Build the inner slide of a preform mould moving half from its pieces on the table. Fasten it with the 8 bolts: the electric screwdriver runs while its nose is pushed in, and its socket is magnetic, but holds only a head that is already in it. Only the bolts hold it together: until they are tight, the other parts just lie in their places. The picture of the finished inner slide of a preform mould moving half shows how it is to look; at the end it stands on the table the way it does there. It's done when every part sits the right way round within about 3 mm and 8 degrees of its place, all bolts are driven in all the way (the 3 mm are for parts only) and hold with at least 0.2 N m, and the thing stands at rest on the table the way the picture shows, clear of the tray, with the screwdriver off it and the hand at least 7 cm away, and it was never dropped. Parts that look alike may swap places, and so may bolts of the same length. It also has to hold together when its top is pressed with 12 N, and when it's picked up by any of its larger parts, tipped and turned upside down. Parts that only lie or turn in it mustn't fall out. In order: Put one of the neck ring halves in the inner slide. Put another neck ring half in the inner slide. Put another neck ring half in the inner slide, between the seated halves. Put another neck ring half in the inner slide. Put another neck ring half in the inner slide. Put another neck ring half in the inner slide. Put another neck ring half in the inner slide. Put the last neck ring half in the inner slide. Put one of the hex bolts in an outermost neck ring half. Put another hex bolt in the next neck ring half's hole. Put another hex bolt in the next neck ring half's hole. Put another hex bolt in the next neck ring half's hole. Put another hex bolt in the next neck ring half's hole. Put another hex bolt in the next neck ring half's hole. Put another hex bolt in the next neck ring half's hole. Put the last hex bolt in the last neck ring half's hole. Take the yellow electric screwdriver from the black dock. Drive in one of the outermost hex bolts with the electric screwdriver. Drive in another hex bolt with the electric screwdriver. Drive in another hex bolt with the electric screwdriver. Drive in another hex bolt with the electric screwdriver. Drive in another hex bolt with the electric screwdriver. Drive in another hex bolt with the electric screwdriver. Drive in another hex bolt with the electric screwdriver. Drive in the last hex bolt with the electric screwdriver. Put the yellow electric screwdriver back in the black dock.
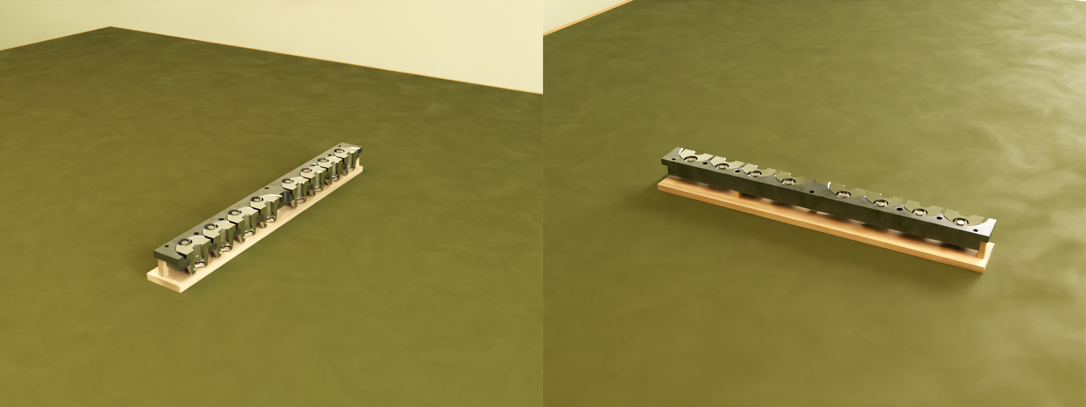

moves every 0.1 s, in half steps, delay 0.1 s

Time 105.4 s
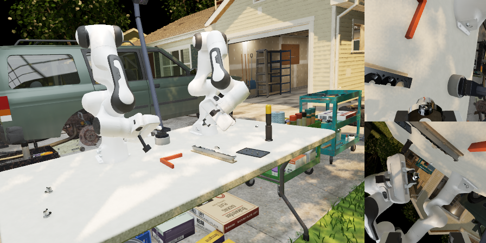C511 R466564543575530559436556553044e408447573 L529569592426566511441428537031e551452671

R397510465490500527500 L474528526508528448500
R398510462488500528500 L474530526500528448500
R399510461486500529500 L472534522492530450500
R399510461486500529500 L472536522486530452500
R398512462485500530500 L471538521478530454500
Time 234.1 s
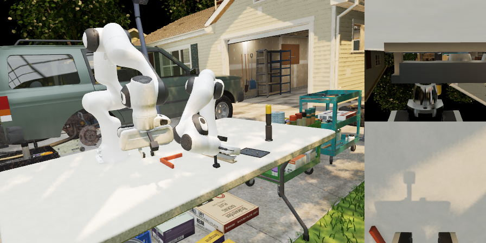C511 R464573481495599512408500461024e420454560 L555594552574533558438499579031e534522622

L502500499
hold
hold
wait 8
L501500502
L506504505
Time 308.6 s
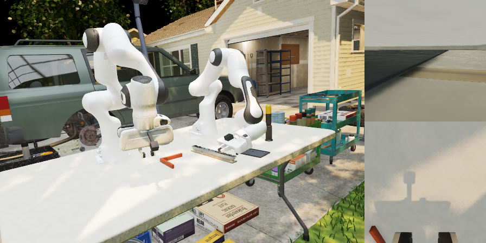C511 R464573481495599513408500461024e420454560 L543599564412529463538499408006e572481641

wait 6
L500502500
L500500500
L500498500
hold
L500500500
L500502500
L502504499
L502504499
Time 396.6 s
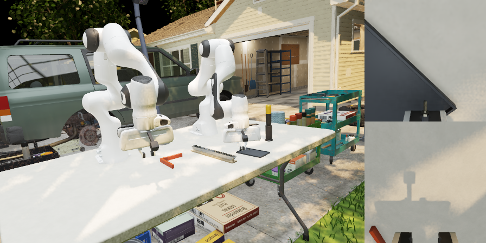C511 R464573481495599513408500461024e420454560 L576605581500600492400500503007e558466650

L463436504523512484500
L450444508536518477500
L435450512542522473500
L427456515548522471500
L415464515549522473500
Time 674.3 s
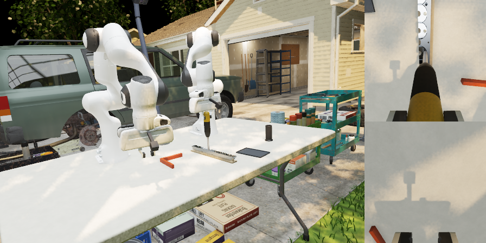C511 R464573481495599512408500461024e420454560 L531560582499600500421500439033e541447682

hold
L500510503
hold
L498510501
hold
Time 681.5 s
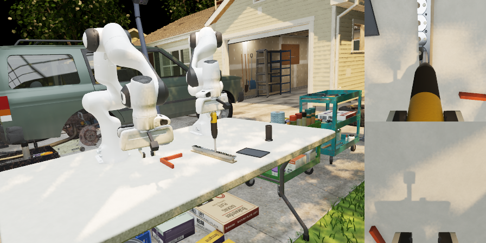C511 R464573481495599512408500461024e420454560 L539560571500600500421500439033e545450674

hold
hold
L500512503
hold
L500512503
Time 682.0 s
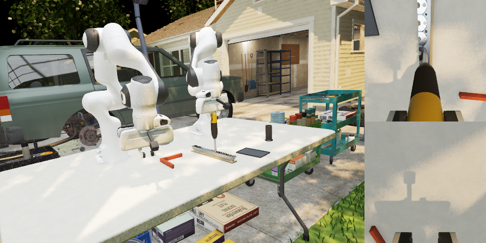C511 R464573481495599512408500461024e420454560 L539560571500600500421500439033e545450674

hold
L501512502
hold
L501514502
hold
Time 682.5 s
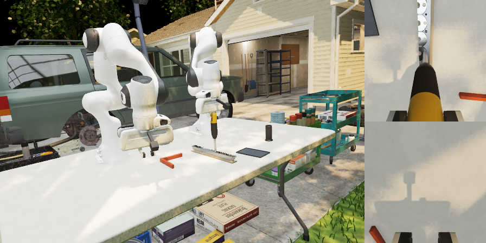C511 R464573481495599512408500461024e420454560 L539560571500600500421500439033e545450674

hold
hold
L500512503
hold
hold
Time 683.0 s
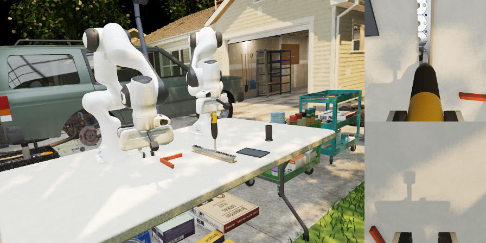C511 R464573481495599512408500461024e420454560 L539560571500600500421500439033e545450674

hold
hold
hold
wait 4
L500502503
L500492503
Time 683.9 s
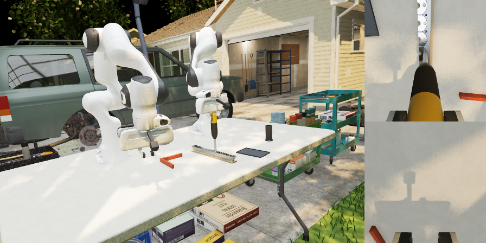C511 R464573481495599513408500461024e420454560 L539560571500600500421500439033e545450674

L501484502
L503482500
L508480494498500501500
L516490489497500502500
L522498487495500503500
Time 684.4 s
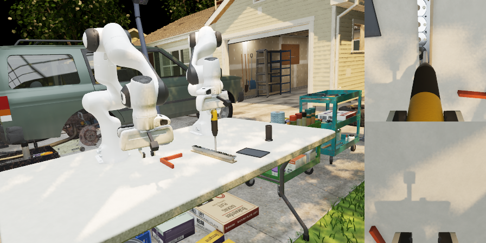C511 R464573481495599513408500461024e420454560 L540557571499600499421499439033e544449676

L524498486495500503500
L520496486494500502500
L516496489
hold
L503498498498500501500
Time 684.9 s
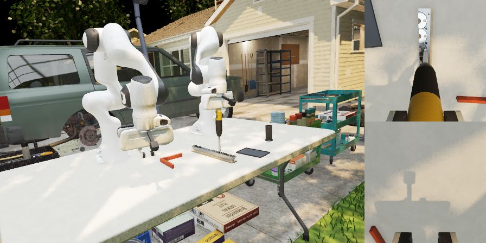C511 R464573481495599513408500461024e420454560 L545557568497600495421495439033e546450675

hold
hold
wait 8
L500500500
L499506498
L499512498
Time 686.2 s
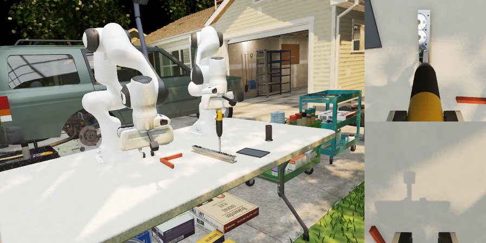C511 R464573481495599513408500461024e420454560 L545557567497600495421494439033e546450675

L500514500
L500514500
L501516502499500498500
hold
hold
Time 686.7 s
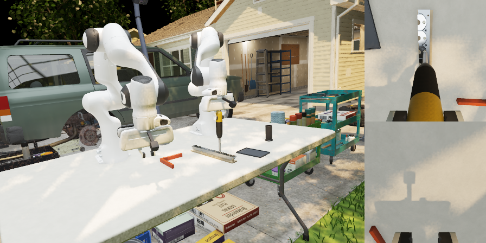C511 R464573481495599512408500461024e420454560 L545559567497600495421495439033e547450673

hold
L498510504
hold
L498510501
L499512498
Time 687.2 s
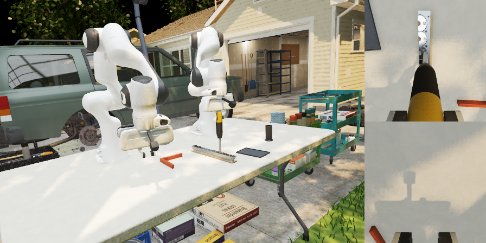C511 R464573481495599512408500461024e420454560 L545559567498600494421495439033e546450673

hold
L500510500
L503512500
hold
L502510503
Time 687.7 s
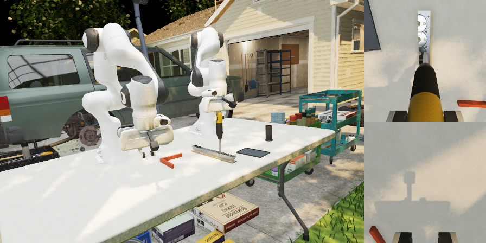C511 R464573481495599512408500461024e420454560 L545560567497600495421495440033e547451672

L501510504
L499512506
L498512501502500499500
L496512498504500499500
L497510495506500498500
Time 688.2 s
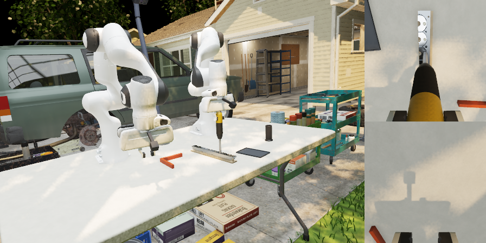C511 R464573481495599512408500461024e420454560 L545560567498600495421495439033e547451673

L495512493506500498500
L497514495506500498500
L497512495504500499500
L498514497504500499500
hold
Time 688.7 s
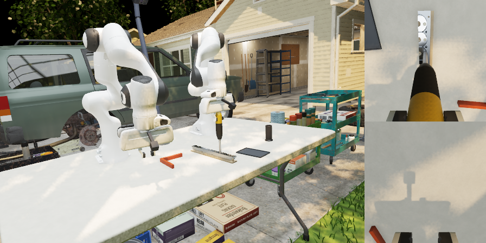C511 R464573481495599512408500461024e420454560 L544560565500600500421500439033e547452669

hold
hold
hold
hold
hold
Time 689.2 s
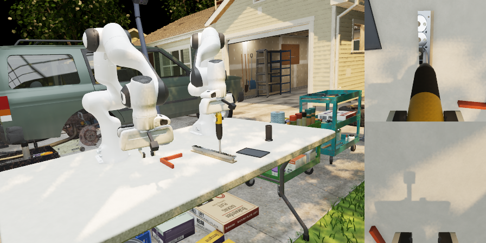C511 R464573481495599512408500461024e420454560 L544560564500600500421500439033e547452669

hold
hold
L500514503
hold
hold
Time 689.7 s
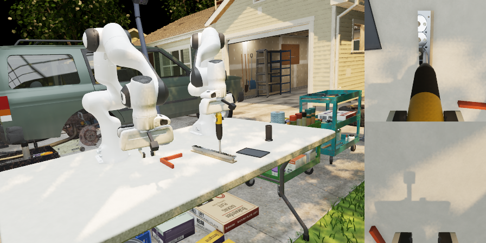C511 R464573481495599512408500461024e420454560 L544561564500600500421500439033e547452668

hold
L500512503
hold
hold
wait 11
L500508503
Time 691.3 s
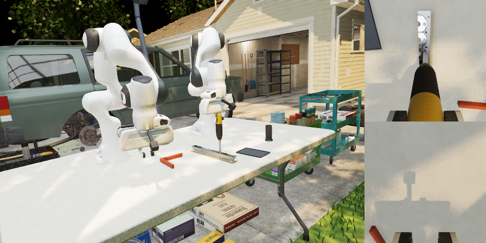C511 R464573481495599512408500461024e420454560 L544561564500600500421500439033e547452668

L500498503
L500486503
L501482502
L505482494501500502500
L513486481504500502500
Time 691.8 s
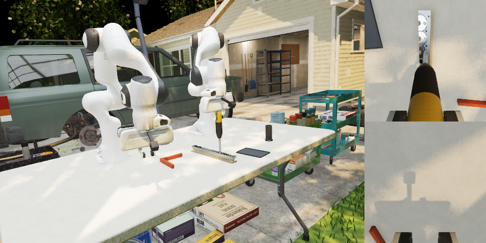C511 R464573481495599513408500461024e420454560 L544558564500600500421500439033e547452670

L520494473505500504500
L524498468505500504500
L524498468503500505500
L520498473
L515496482501500502500
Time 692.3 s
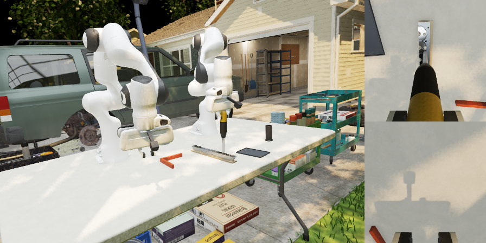C511 R464573481495599512408500461024e420454560 L550557557496600504421500439033e550455664

L506496491
hold
hold
hold
L500498500
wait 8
L500502500
L500508500
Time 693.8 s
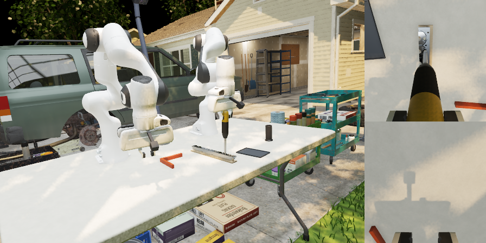C511 R464573481495599513408500461024e420454560 L551557556496600505420500439033e551456662

L500512500
L500512500
L500514500
L500512500
L500510500
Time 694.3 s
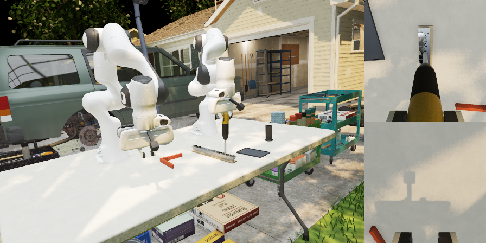C511 R464573481495599512408500461024e420454560 L551559555496600505420500439033e551457661

L498512501500500500500
L500512503
L502512503
L502512503
L501512504
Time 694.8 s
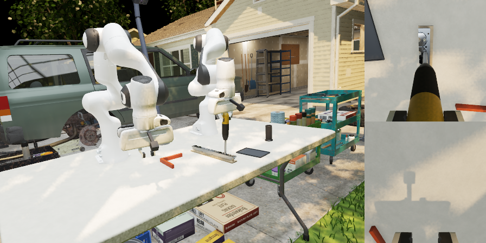C511 R464573481495599512408500461024e420454560 L551559555496600505420500439033e551457661

L498512504
L498514504
L497514502
hold
L498512501
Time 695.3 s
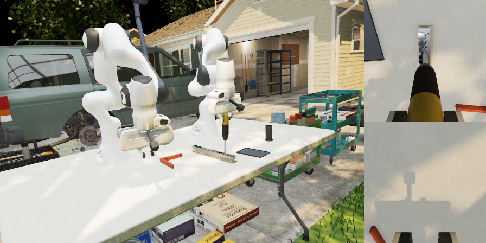C511 R464573481495599512408500461024e420454560 L551560555497600505421500439033e551457661

L500514500
hold
L503514500
L501512504497500500500
L497512507496500498500
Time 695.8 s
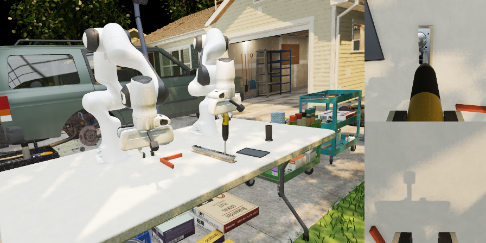C511 R464573481495599512408500461024e420454560 L551560555496600506420501439033e552457660

L495512511495500496500
L494512512493500497500
L494512512493500497500
L495512511496500498500
L496512508499500498500
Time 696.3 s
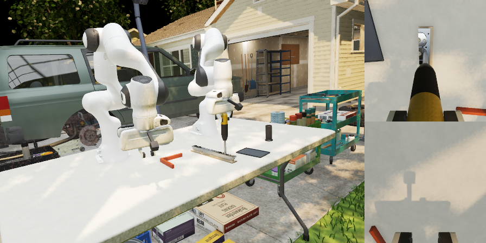C511 R464573481495599513408500461024e420454560 L550560557499600501421500439033e550455663

L499512506500500500500
hold
L500514503
hold
hold
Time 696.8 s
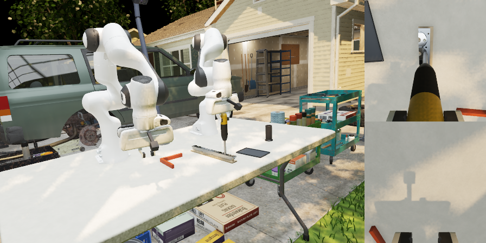C511 R464573481495599513408500461024e420454560 L549560558500600500421500439033e550455664

hold
hold
hold
hold
hold
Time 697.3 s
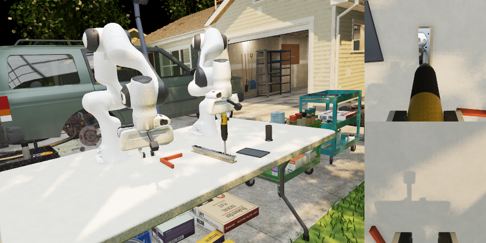C511 R464573481495599512408500461024e420454560 L549560558500600500421500439033e550455664

hold
hold
hold
L500514503
hold
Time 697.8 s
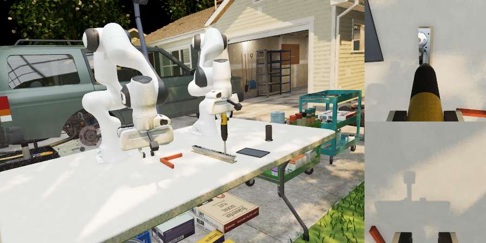C511 R464573481495599512408500461024e420454560 L549561558500600500421500439034e550455664

hold
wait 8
Le492502496
hold
L498510504
L500500503
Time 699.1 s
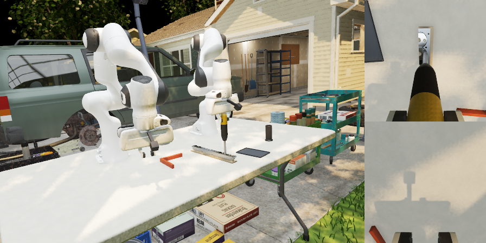C511 R464573481495599512408500461024e420454560 L549561558500600500421500439034e549455663

L500488503
L501484502
L506482498500500503500
L514484492500500503500
L524492486498500504500
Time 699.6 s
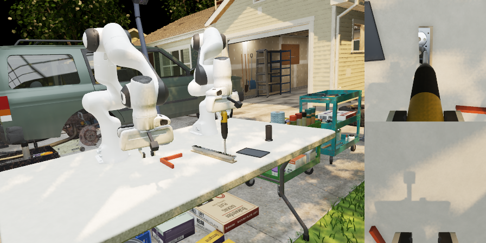C511 R464573481495599513408500461024e420454560 L550557557499600499421499439034e549454665

L527498483496500505500
L529498482496498505500
L523498484495500503500
L516496489497500502500
hold
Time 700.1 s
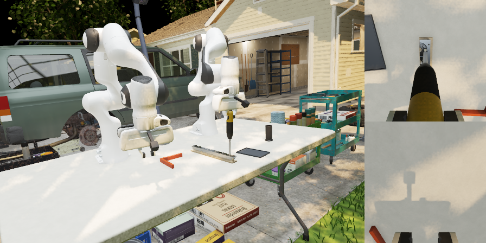C511 R464573481495599512408500461024e420454560 L557557553495600496421494439034e551456663

hold
L500500500
hold
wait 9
L500504500
L500510500
